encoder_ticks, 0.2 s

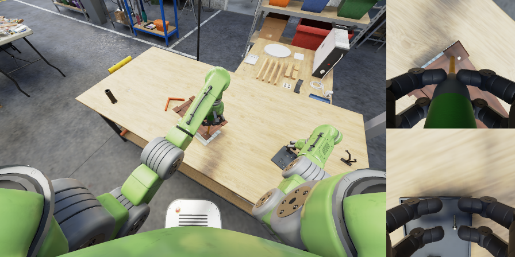R joints 50 12 57 15 27 -92 117, 423 -605 22, 7 -9 -99, -76 -65 0, 15, tips 18 -16 131, 18 16 131, -18 16 131, -18 -15 131. L joints -34 10 80 22 59 -146 8, 493 -82 240, 1 -1 -100, -9 100 -2, 9, tips 19 13 129, 18 -12 130, -18 -8 129, -18 11 129. Torso joints 709. Base. Camera 102 -2 783, 55 1 -84, 1 -100 0
2616,2181,2696,2218,2358,1003,3382,15,18,-16,131,18,16,131,-18,16,131,-18,-15,131,1660,2164,2961,2302,2715,384,2137,9,19,13,129,18,-12,130,-18,-8,129,-18,11,129,709,0,0,2048

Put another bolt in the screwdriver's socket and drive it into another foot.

2616,2185,2687,2218,2355,1010,3379,15,18,-16,131,18,16,131,-18,15,131,-18,-15,131,1660,2161,2957,2309,2711,390,2132,0,18,0,119,18,13,109,-18,11,115,-18,-12,111,708,0,0,2048
